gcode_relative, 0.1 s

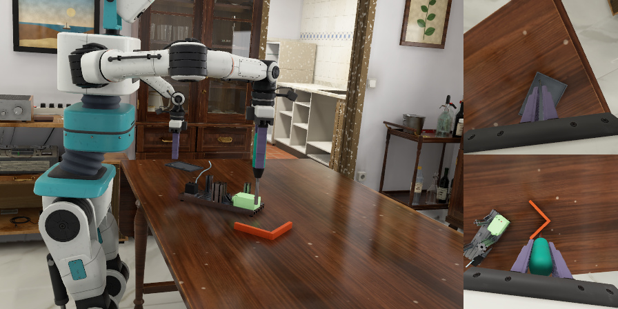R 521 -197 981, 1 0 -100, 1 -100 0, 37. L 260 589 808, 0 0 -100, 12 99 0, 9. Base. Camera 319 -1539 1292, 9 97 -21, 99 -8 7

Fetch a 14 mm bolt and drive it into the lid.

T1 G91 G1 X0.0 Y0.0 Z0.0 A0.0 B0.0 C0.0 S0.4
